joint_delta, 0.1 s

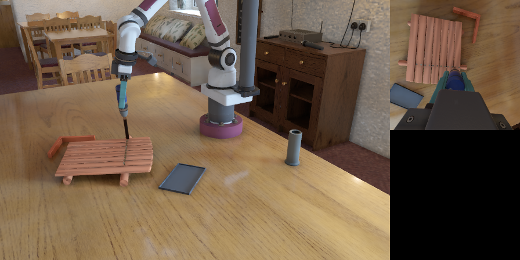R joints -7 17 110 -31 56 22, 386 -1 186, 12 -20 -97, -34 -93 14, 30. Camera 664 1038 550, -43 -81 -41, -88 47 -1

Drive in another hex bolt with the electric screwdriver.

R571454550612436397490
